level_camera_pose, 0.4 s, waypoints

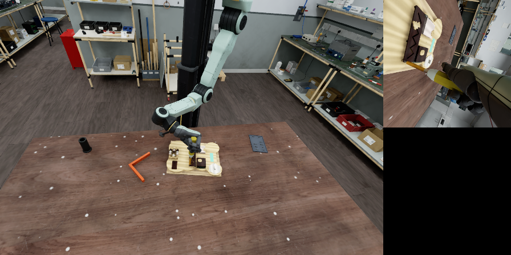R 81 657 499, 33 39 -86, 91 10 39, 0, tips 80 115 95, 28 41 85, 7 39 69, -16 37 60. Base. Camera 1592, 6 68 73, 100 -9 0
R520664375533539414591510539000t500500500i500500500m500500500r500500500 B500500500

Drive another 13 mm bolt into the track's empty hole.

Rt499499501i500500497m500504499r500505499
